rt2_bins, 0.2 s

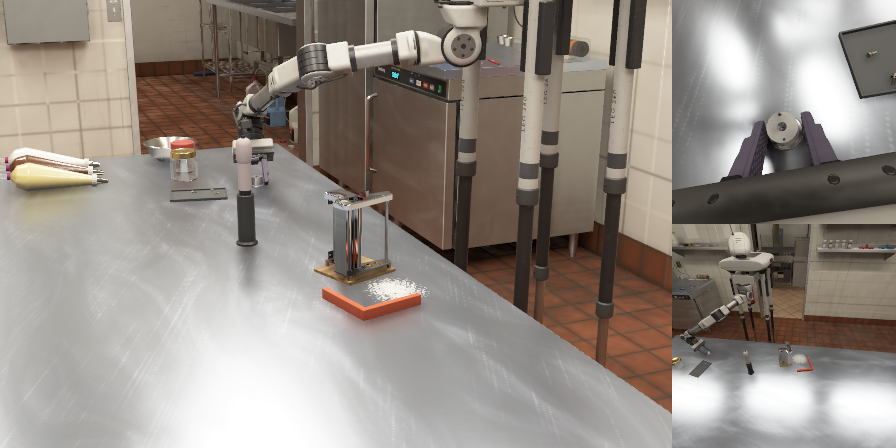R 694 -282 16, 11 70 -70, 99 -16 0, 38. Base. Camera 1357 2042 648, -34 -89 -30, -93 36 -1

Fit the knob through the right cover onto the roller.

0 128 128 128 128 128 128 255 128 128 128
